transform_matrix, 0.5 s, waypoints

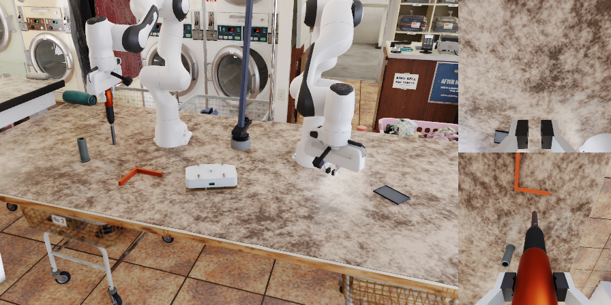R 464 -400 363, 0 -1 -100, 100 9 0, 35. L 509 458 202, 0 0 -100, -43 -90 0, 12. Camera 1658 477 808, -85 -28 -44, -31 95 0
right matrix: -0.094 0.996 0.000 0.464 0.995 0.094 -0.010 -0.400 -0.010 -0.001 -1.000 0.363; gripper: 0.035
left matrix: 0.904 -0.428 -0.002 0.509 -0.428 -0.904 0.001 0.458 -0.003 0.000 -1.000 0.202; gripper: 0.012

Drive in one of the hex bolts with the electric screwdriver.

right matrix: -0.516 0.856 0.004 0.435 0.856 0.516 -0.005 -0.212 -0.006 0.001 -1.000 0.352; gripper: 0.001
